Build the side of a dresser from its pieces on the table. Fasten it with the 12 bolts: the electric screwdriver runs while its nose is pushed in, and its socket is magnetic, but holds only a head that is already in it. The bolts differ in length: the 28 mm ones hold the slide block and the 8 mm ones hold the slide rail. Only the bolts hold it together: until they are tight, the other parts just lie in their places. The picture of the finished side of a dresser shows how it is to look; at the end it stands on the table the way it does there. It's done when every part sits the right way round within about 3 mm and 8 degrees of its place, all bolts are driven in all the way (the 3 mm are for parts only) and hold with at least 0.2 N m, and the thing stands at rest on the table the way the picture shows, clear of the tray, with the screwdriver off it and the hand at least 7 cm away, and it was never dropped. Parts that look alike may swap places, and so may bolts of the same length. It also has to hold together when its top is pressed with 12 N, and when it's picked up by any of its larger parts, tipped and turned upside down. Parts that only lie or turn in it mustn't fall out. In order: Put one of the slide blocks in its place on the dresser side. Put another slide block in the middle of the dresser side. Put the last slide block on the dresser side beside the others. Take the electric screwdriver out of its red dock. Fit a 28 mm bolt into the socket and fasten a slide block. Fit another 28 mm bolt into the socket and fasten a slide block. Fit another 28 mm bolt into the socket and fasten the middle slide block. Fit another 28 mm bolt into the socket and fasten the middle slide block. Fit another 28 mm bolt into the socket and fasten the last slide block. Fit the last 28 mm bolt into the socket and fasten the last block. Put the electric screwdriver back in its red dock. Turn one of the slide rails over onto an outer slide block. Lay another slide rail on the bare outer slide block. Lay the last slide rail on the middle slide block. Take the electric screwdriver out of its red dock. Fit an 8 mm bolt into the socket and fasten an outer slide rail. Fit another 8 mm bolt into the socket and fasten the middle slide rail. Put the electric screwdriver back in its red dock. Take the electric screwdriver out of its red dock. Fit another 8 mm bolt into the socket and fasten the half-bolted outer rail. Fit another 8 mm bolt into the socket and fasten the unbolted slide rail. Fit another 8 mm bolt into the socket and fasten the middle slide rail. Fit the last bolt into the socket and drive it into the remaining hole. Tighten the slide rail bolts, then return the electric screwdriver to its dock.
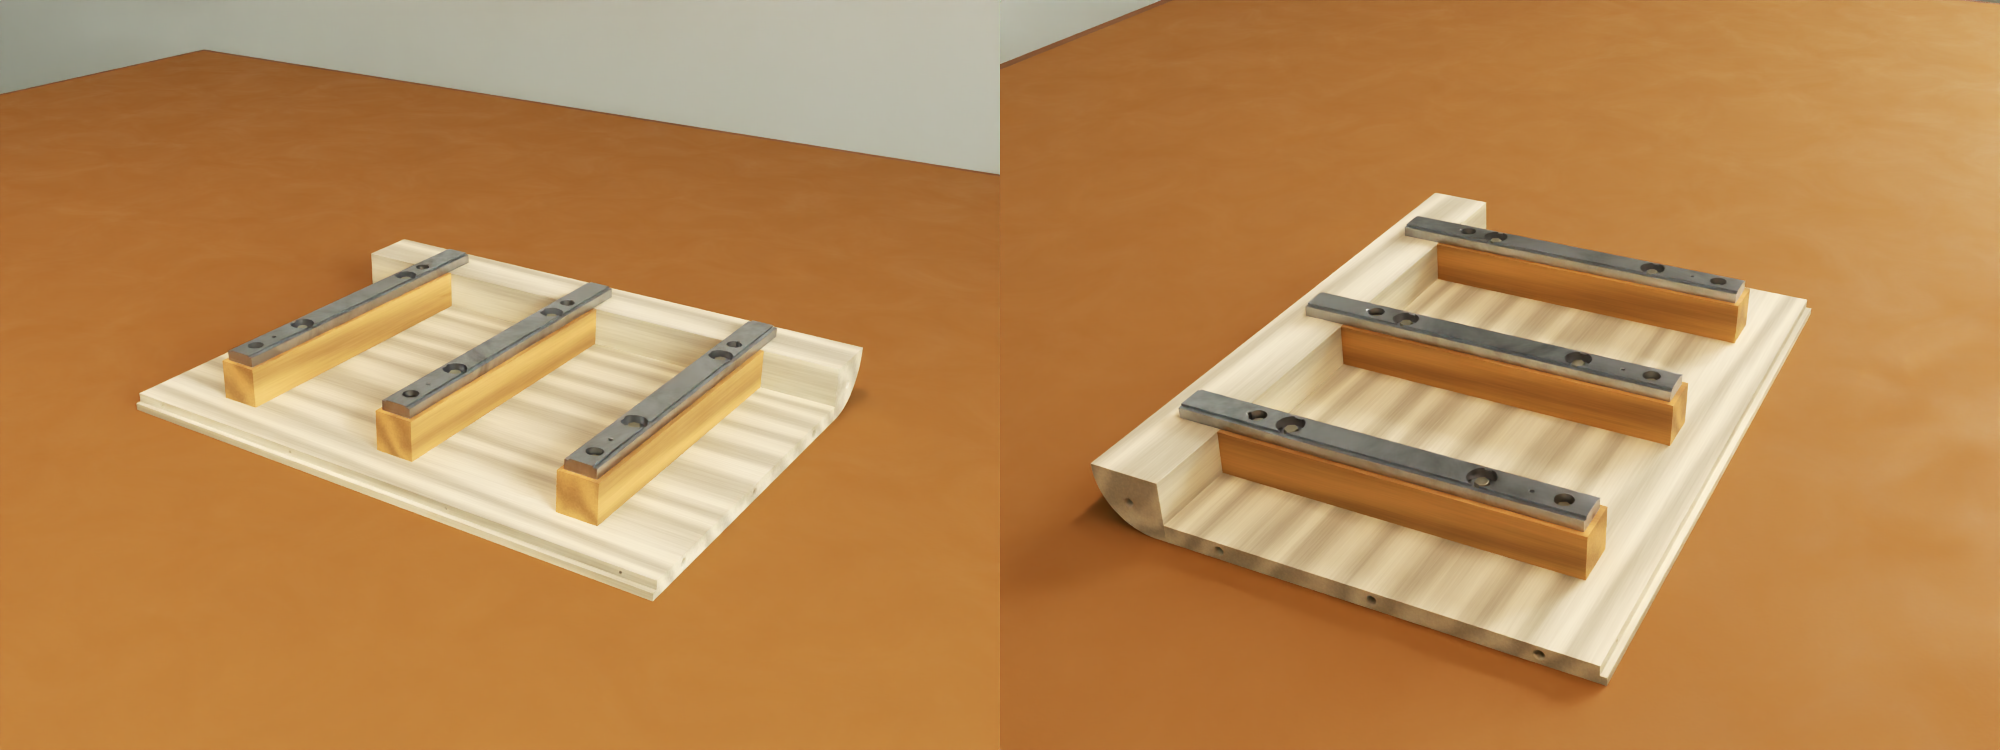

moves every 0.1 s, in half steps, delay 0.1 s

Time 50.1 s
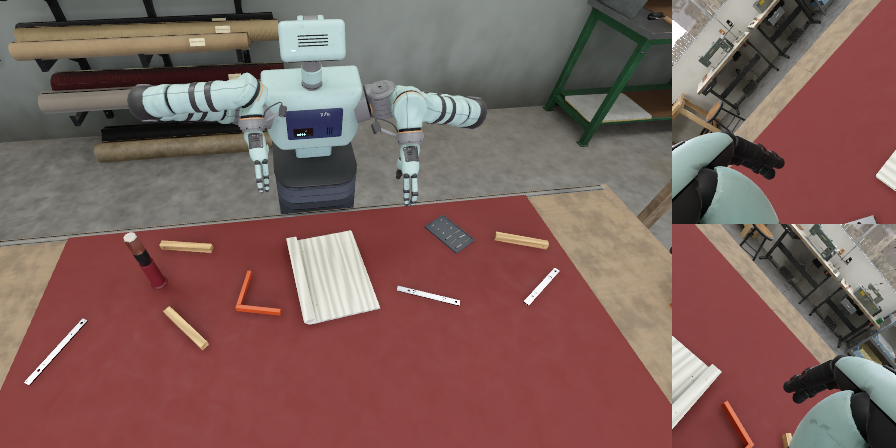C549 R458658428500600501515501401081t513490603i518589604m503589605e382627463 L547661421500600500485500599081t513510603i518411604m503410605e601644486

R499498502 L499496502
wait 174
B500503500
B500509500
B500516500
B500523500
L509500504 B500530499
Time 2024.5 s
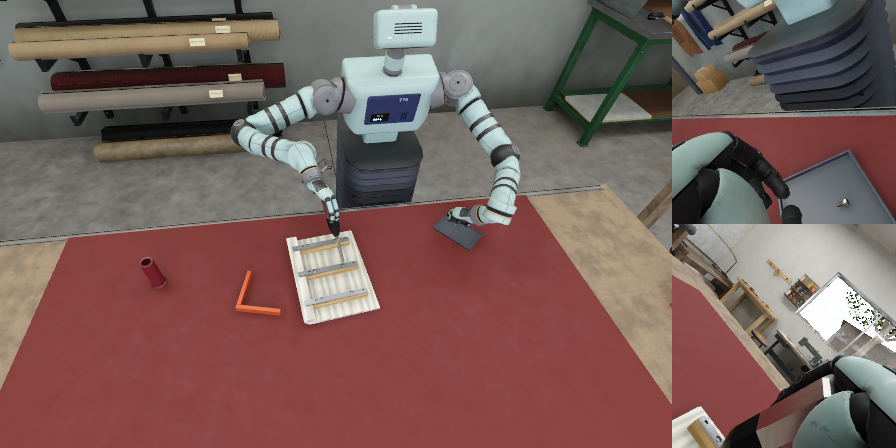C549 R502697429522590462540456420027t512518605i518558606m503556605e427682511 L609733457513596524587500451002t515471591i515449592m506463562e649695500

R523476488527518499500
R523484488529520498500
R521486488529522500500
R520486485527522499500t504526492
R518486484526522496500
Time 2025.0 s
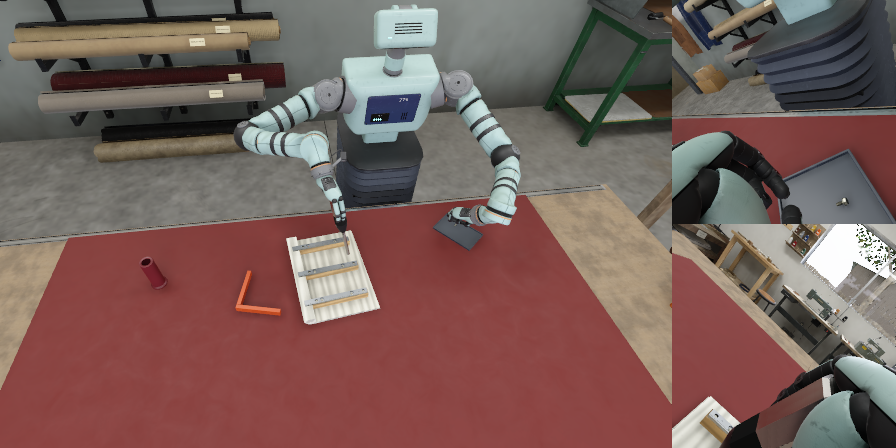C549 R507692426518597482524478406027t512518605i519558606m504556605e434675497 L610733457513596524587500451002t515471591i515449592m506463562e649695500

R517488486525524494500
R515492487525524494500
R511496485525524494500
R510498487524524491500
R508500488522524490500
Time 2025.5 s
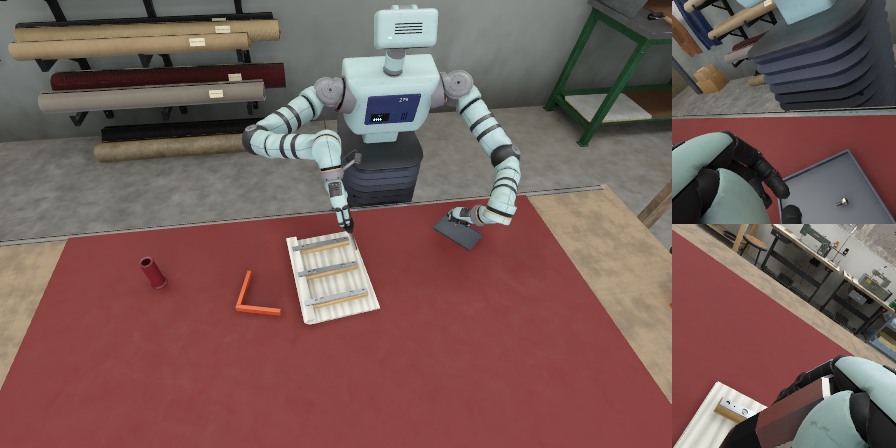C549 R512691422521598502502502400026t512518605i519558606m504556605e443671486 L610733457513596524587500451002t515471591i515449592m506463562e649695500

R507504490522524490500
R504506491523526488500
R501506492521526488500
R499508493519526487500
R497508497519526487500t503525492
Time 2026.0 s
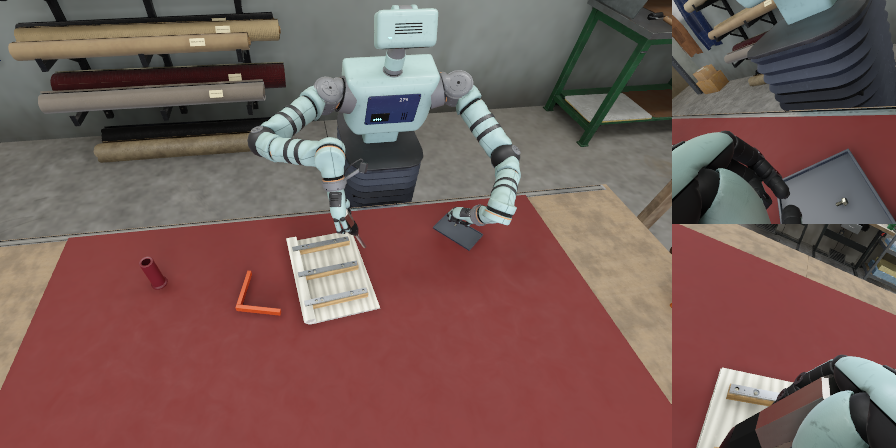C549 R513694418536592518478527406026t512518605i519558606m504556605e449669481 L610733457513596524587500451002t515471591i515449592m506463562e649695500

R496510498520526485500
R497512501518526484500
R498514504516526483500
R498514504516526483500
R498516505516526483500
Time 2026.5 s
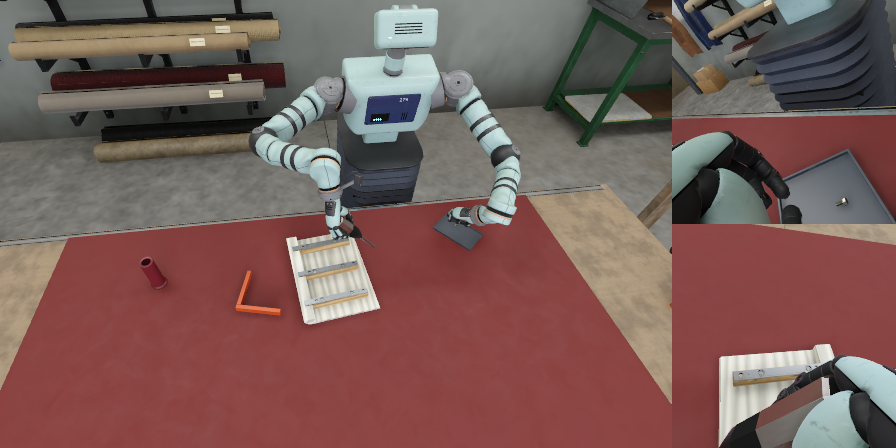C549 R513698418552582522463545419026t512518605i519558606m504556605e449669481 L610733457513596524587500451002t515471591i515449592m506463562e649695500

R496516509516526483500
R495516511515526482500
R497516512515526482500e491522509
R498518514515528482500
R500522515513528482500
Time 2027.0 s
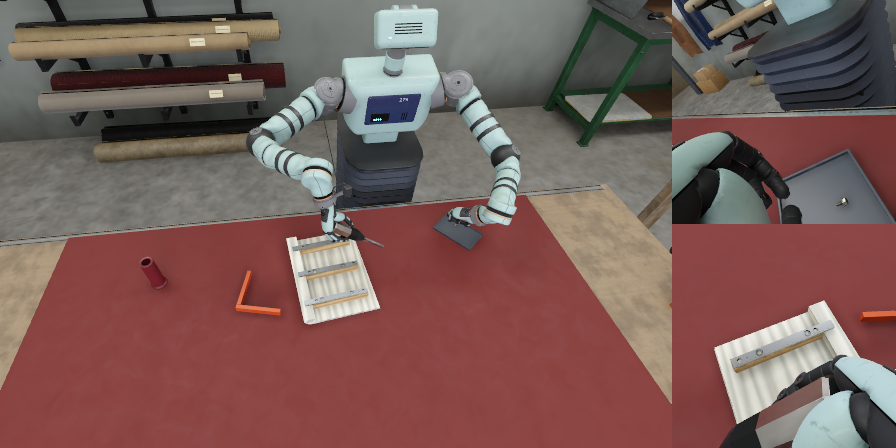C549 R513703419570569518454563438026t512518605i519558606m504556605e446672484 L610733457513596524587500451002t515471591i515449592m506463562e649695500

R499524517511526481500
R500532520512526479500
R503540523512528479500i498483494
R505548524511528481500
R503554523508526482500
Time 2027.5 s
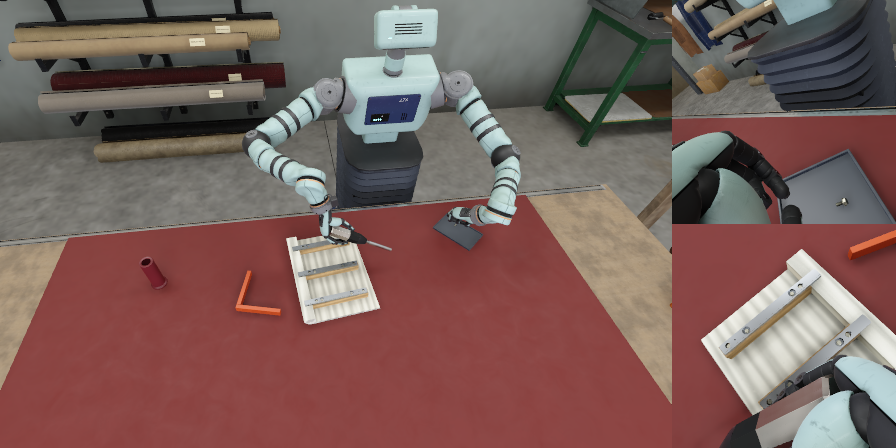C549 R514712423585552504454578459026t512518605i518558606m504556605e441678490 L610733457513596524587500451002t515471591i515449592m506463562e649695500

R503548519507522484500t502525492
R504534515505516489500i500482494
R502518510502508495500
R501504507
R501496503501502498500
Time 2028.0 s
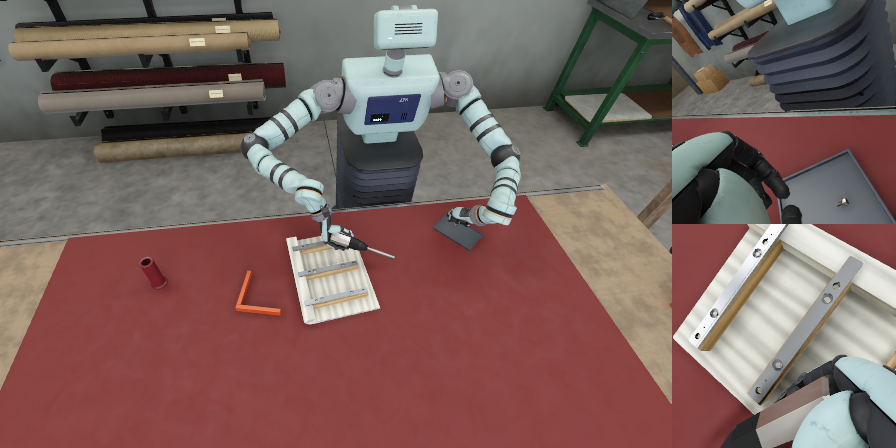C549 R515724427591542492458586471026t512519604i518558606m503557605e438685496 L610733457513596524587500451002t515471591i515449592m506463562e649695500

R501494503
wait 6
R501496503
hold
hold
hold
Rt504524492
hold
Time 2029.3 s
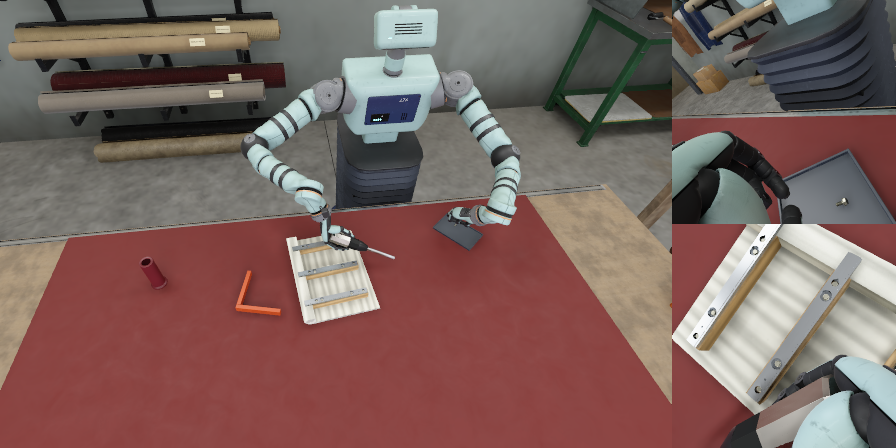C549 R515724427591541491458586472026t511519604i518558606m503557605e437685496 L610733457513596524587500451002t515471591i515449592m506463562e649695500

hold
hold
hold
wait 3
Rt502524493
hold
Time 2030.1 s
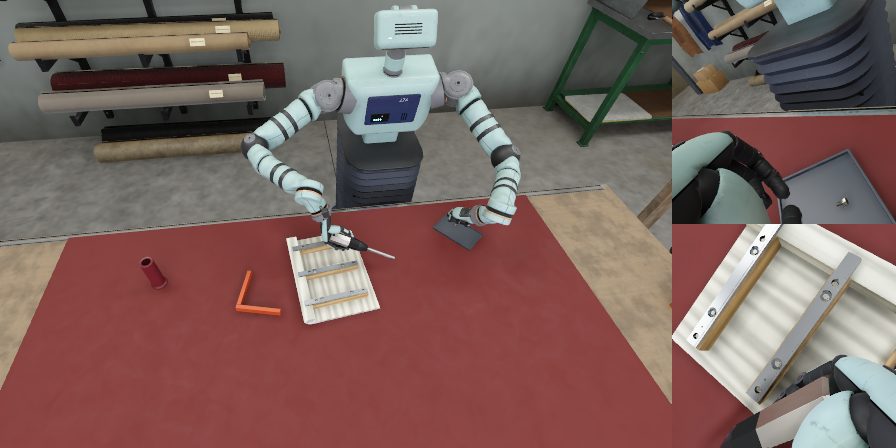C549 R515724427591541491458586472026t512519604i518558606m503557605e437685496 L610733457513596524587500451002t515471591i515449592m506463562e649695500

hold
hold
Rt503524492
hold
hold
hold
hold
hold
hold
hold
hold
hold
hold
hold
hold
hold
hold
hold
hold
Rm500493498
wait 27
Ri499481493
hold
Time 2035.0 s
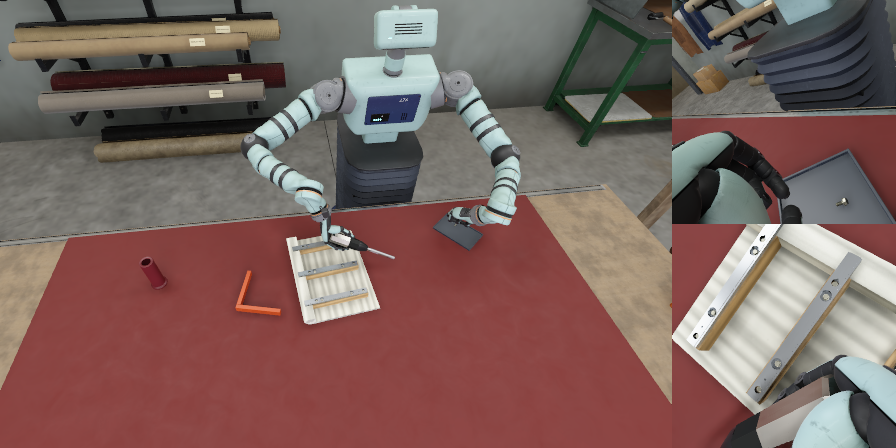C549 R515724427591541491458586472026t512519604i518559606m503557605e437685496 L610733457513596524587500451002t515471591i515449592m506463562e649695500

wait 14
Rm501492497
hold
hold
hold
hold
hold
hold
hold
hold
hold
hold
hold
hold
Rt504524493
hold
hold
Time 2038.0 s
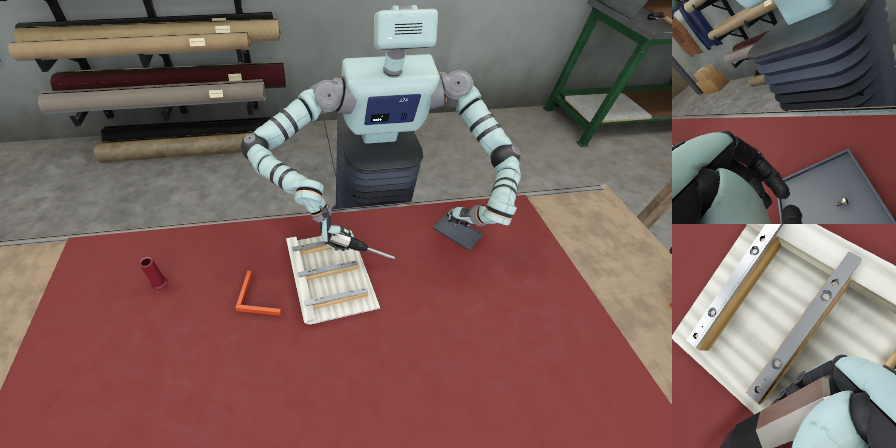C549 R515724427591541491458586472026t512519604i519558605m503557605e437685496 L610733457513596524587500451002t515471591i515449592m506463562e649695500

hold
hold
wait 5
L502500505
L502506510
L504516515
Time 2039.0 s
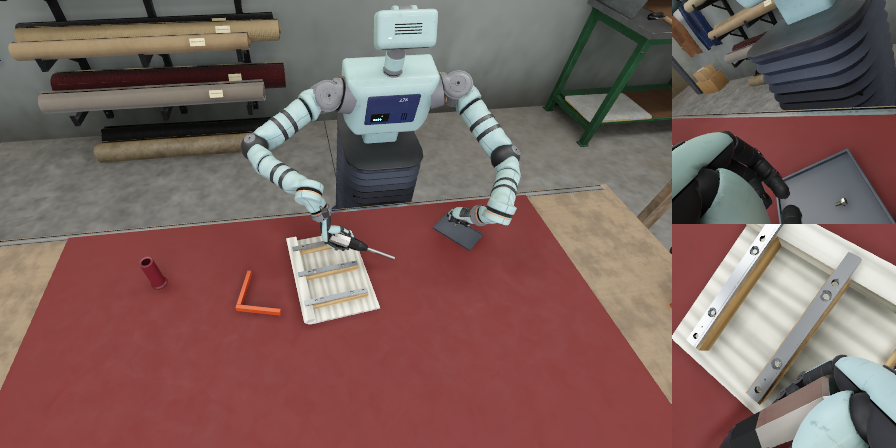C549 R515724427591541491458586472026t512519605i519558605m503557605e437685496 L610734458513596524587500451002t515471591i515449592m506463562e649695500

Rt503524492 L505524522
L507530527
L506534531
L506532527
L504528520
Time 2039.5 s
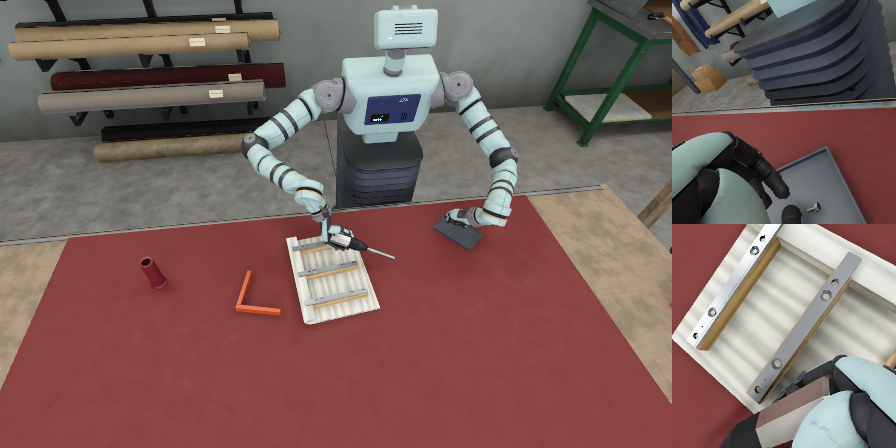C549 R515724427591541491458586472026t512519605i519558605m503557605e437685496 L611742464513596524587500451002t515471591i515449592m506463562e651701505

L503522512
Ri498481493 L501516507
L501510503
L501504503
L501504503
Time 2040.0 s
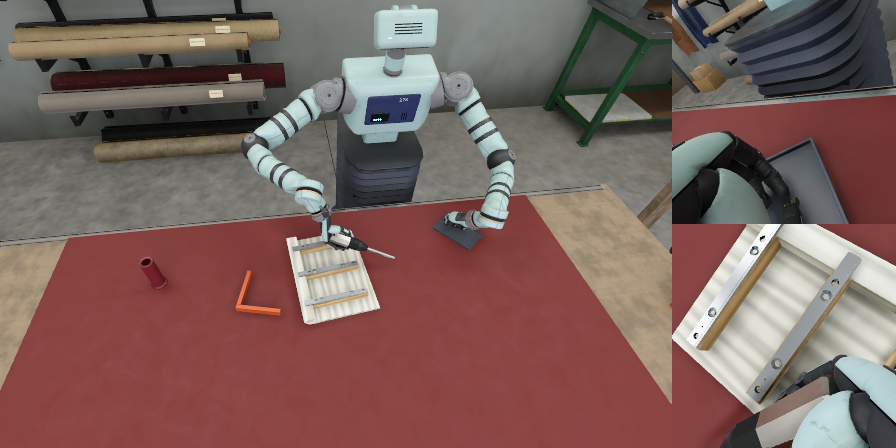C549 R515724427591541491458586472026t512519605i518558605m503557605e437685496 L612747466513596524587500451002t515471590i515449591m506463562e651705508

hold
Lt499499501i500502501
Rt502524493 Lt499497501i500504501
hold
Lt500497500i501505500
Lt500497500i501504500
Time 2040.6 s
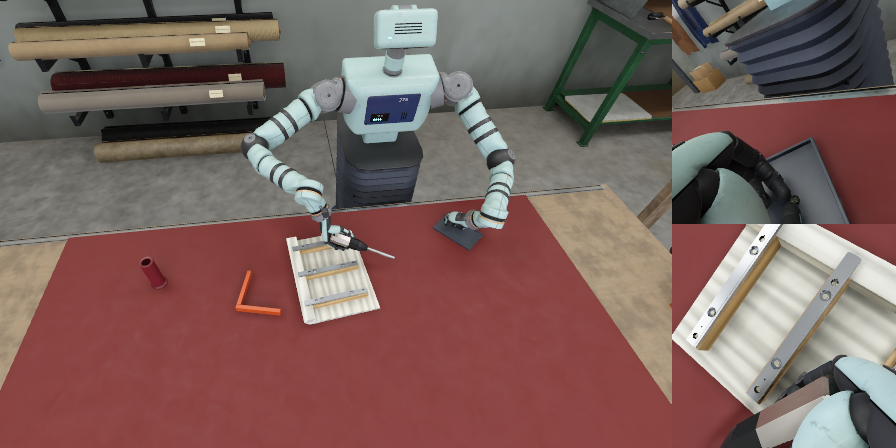C549 R515724427591541491458586472026t512519605i518558605m503557605e438685496 L611747466513596524587500451000t515469590i515453591m506463562e651705508

Li501504500
Lt500498501
Ri499481494 L503498503t500501500i500501500
L502496505t500498498i500503498m500500498
L502492505t500496497i500505496m500500497
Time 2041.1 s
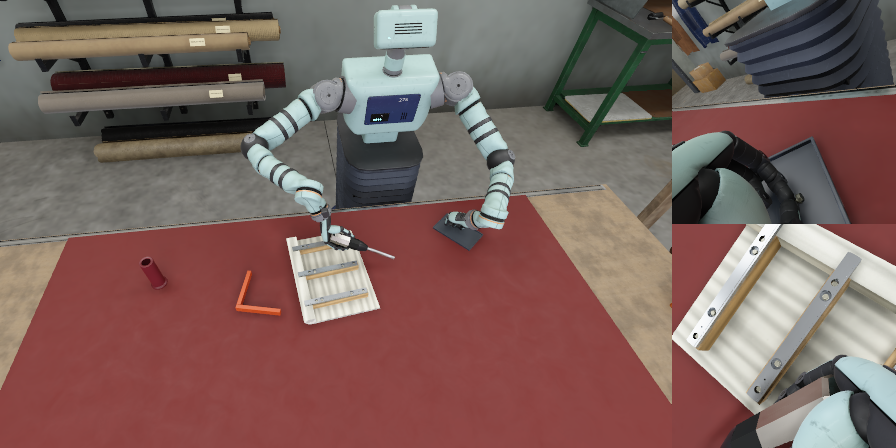C549 R515724427591541491458586472026t512519605i518558605m503557605e438685496 L611747466513596524587500451000t515467590i516456592m506463562e651705508

L501486503
L501482503t500494498i501505498m500500497
L501484503
L499486502m500500497
L499488502t501494497i501506497
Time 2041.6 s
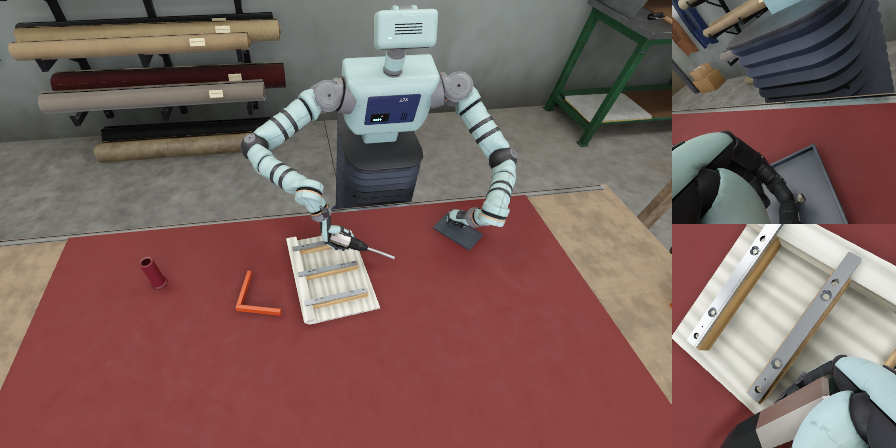C549 R515724427591541491458586472026t512519605i518559605m503557605e437685496 L612745466513596524587500451000t515467590i516457591m506463558e652703508

Lm500500497
Lt501493496
Li501506496m500500498
Lm500500498
hold
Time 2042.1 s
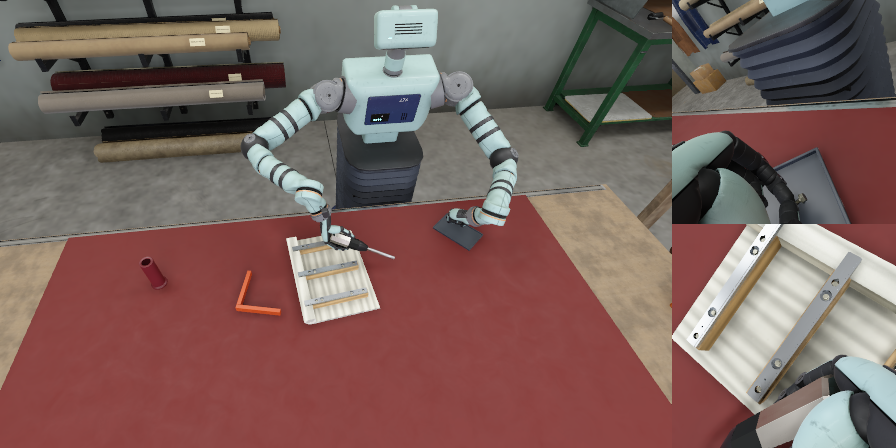C549 R515724427591541491458586472026t512519605i518559605m503557605e437685496 L612743466513596524587500451000t515467590i516457592m506463555e653703507

Lm500499498
hold
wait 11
L498498499500496500500
L494498495500490500500
L488498488498480499500
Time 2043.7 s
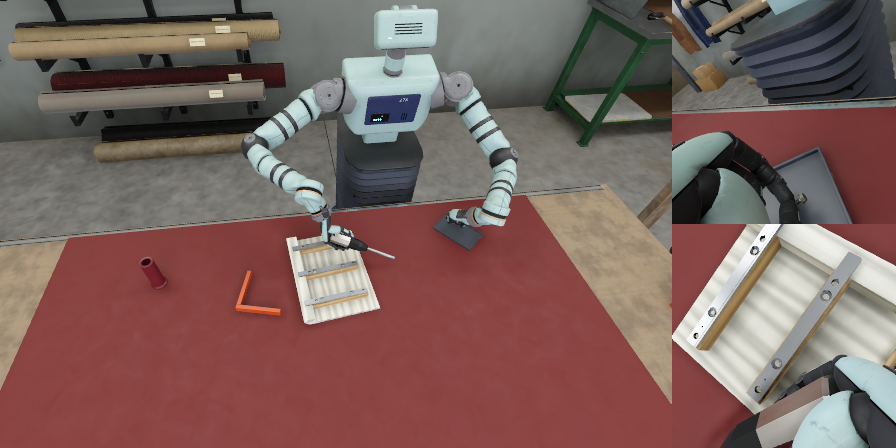C549 R515724427591541491458586472026t512519605i518559605m503557605e437685496 L611744465513596524588500453000t515467590i516457592m506462552e653703507

L484498482498472499500e482516501
L483498479500468500500t501495498i501505497
L481498478500466500500
L480498476499464502500
L478498475497464501500
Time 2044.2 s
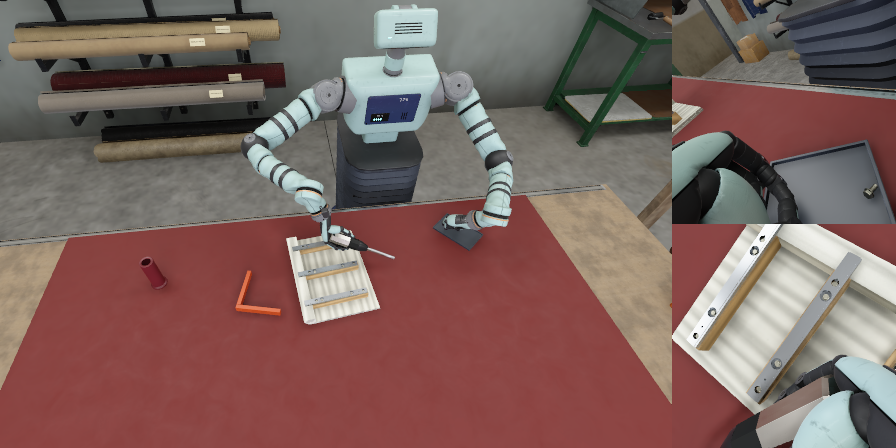C549 R515724427591541491458586472026t512519605i518559605m503557605e438685496 L606744459506596527598500479000t515466590i516458591m506462552e649706508

L478498475498464499500
L480498476500464500500
L480498476499464502500
L478496475497464501500
L477496474498464499500
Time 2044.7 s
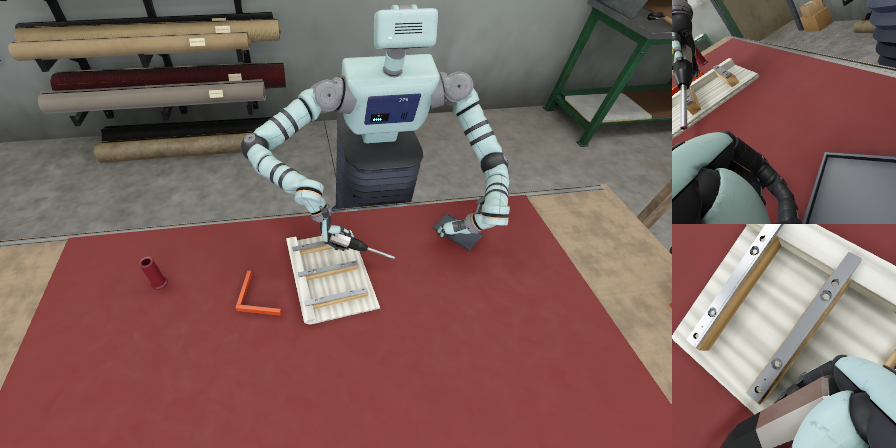C549 R515724427591541491458586472026t512519605i518559605m503557605e438685496 L599744452496596528599500514000t515466590i516458591m506462552e647709508

L476496476498464499500e485516504
Rm501493498 L478496477497464501500
L480496476499464502500
L478498475500464500500
L479498478498464499500
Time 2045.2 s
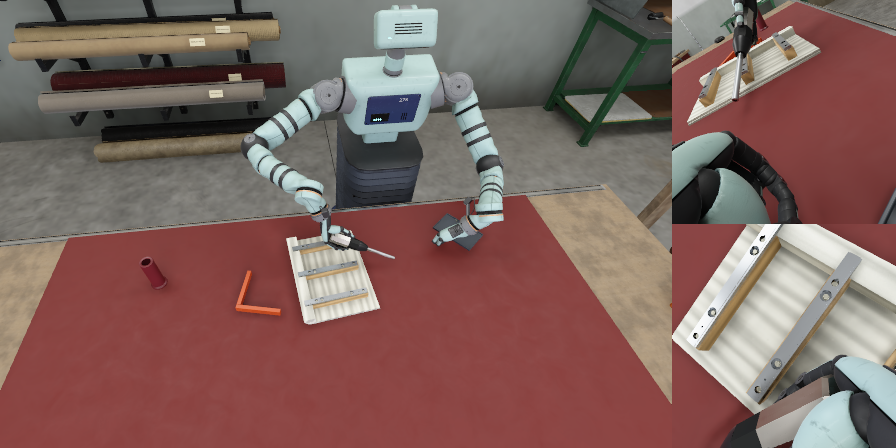C549 R515724427591541491458586472026t512519605i518559605m504557605e437685496 L592744444487596525589500546000t515466590i516458591m506462552e644712509

Ri499481493 L479498478498464499500
L478498475497464501500
L478498475497464501500
L478498477500464500500
L477496479500464500500
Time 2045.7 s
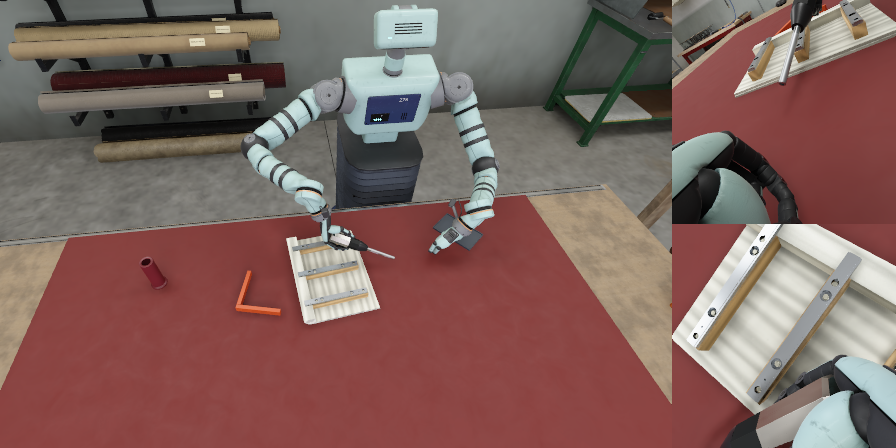C549 R515724427591541491458586472026t511519605i518558605m504557605e437685496 L586744436480596519567500574000t515466590i516458591m506462552e641715510

L478496477498464499500
L478496477498462499500
L478496477498462499500e469510495
R502494501 L480494476498464499500
R504494500 L480494476498466499500
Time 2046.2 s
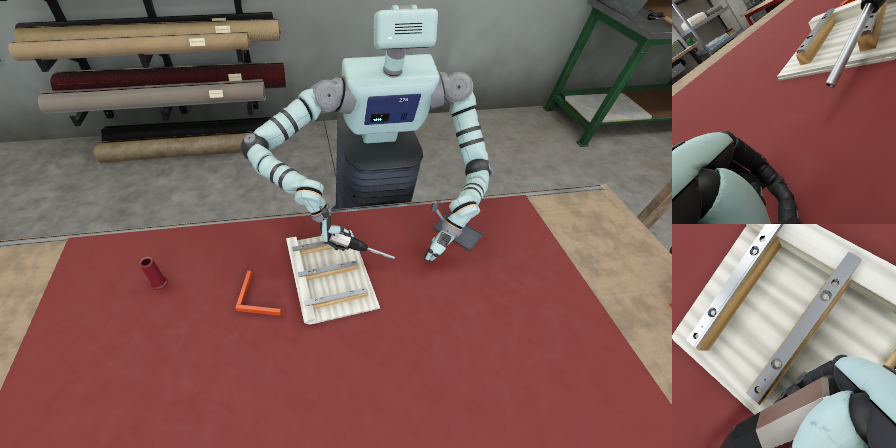C549 R515724427591541491458586472026t511519605i518558605m504557605e438685496 L579744428475596511538500593000t515466590i516458591m506462552e635717509

R513498501500498500500 L479496478499466502500
R522500501499498502500 L480500480499466502500
R534504498499498502500 L484504486498474499500
R543506497501496503500 L488506492498482499500
R545508498 L493510497498490499500
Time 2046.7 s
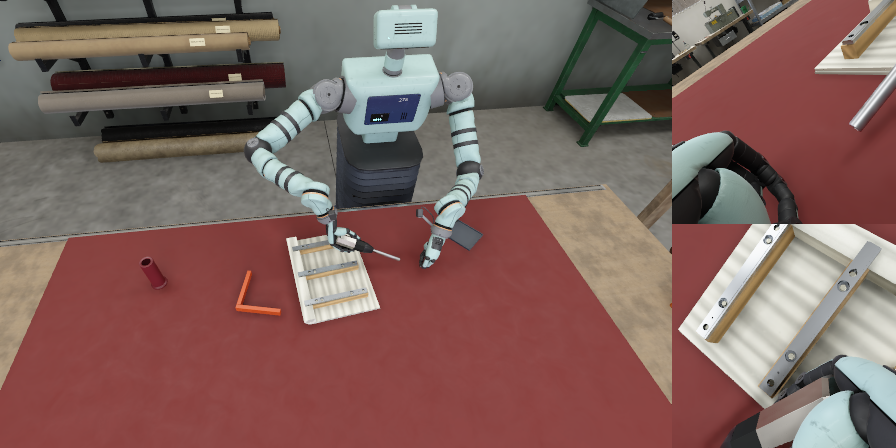C549 R521725426591542493458586472026t511519605i518558605m504557605e441687493 L574745422473596503510500599000t515466590i516458591m506462552e627718507

R545508498501498503500 L498512499500496500500
R538508498 L501510503
R529508498499498502500 L500506504
R519504502 L500502504
R512504503 L500500504
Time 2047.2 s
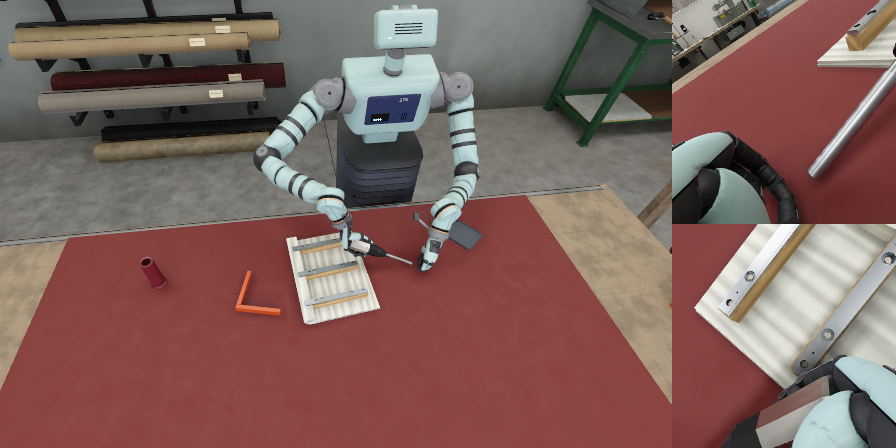C549 R531729425590544495457586471026t511519605i518558605m504557605e448690487 L573748421473596502507500600000t515465590i516458591m506462552e625719507

R505502502
R504498502
R503496503
hold
hold
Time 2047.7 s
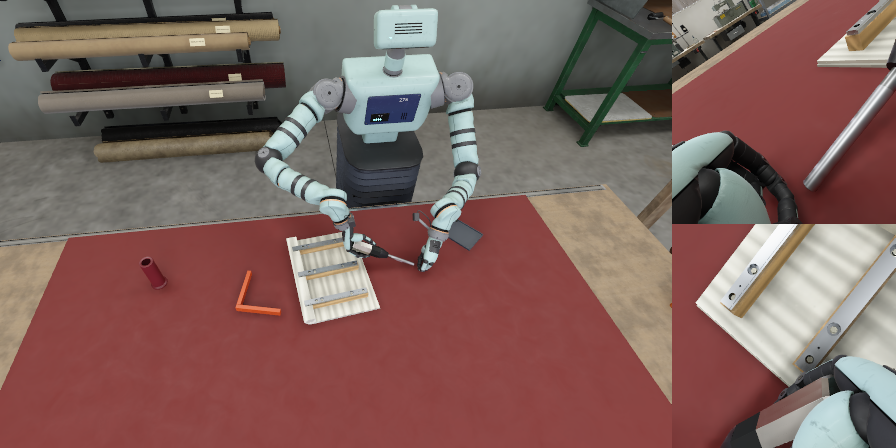C549 R532730425590544495457585471026t511519605i518558605m504557605e450691486 L573748422473596502507500600000t515465590i516458591m506462552e625719507

hold
hold
hold
Rt504524492
hold
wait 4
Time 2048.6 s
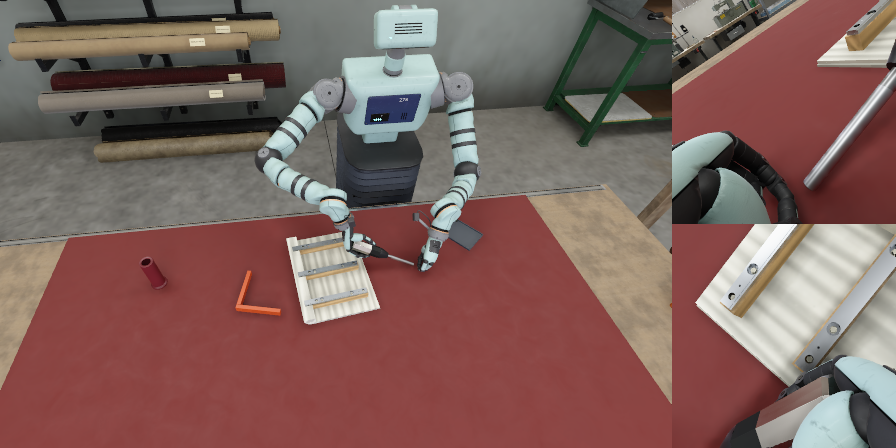C549 R532730425590544495457586471026t512519605i518559605m504557605e449691486 L573748422473596502507500600000t515465590i516458591m506462552e625719507

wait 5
Rt502523492m500492497
Rt502523493
hold
hold
hold
R499494502 Lm500500501
R495492502i499481494 Lt500499499i500500499m500501504
R490490502 Lt500504500i499495500m500502505
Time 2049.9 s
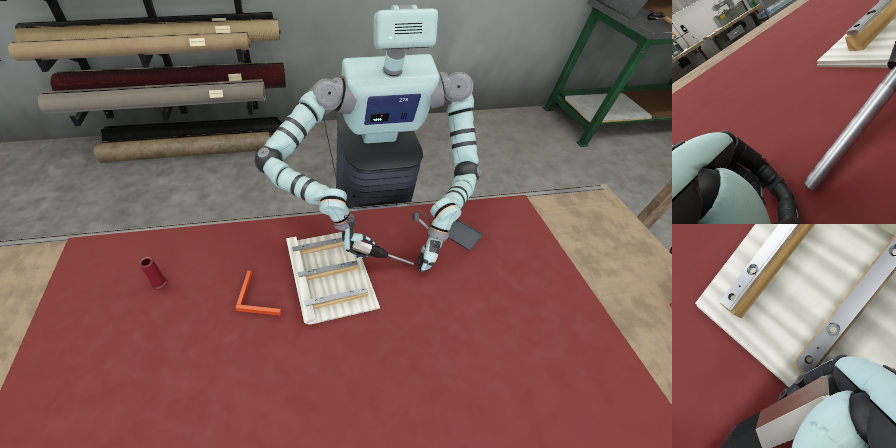C549 R532730425590544495457586471026t512519604i518559605m503557605e449691487 L573748422473596502507500600000t515465590i516458591m506462553e625719507

R480488504 Lt500506501i499492501m500502506
R471482507 L501496503m499500506
R459474508 L501490503t500505502i499494502
R453470507 L505480502t500504501i499495501m500499503
R453468503 L513464506t500502500i500498500
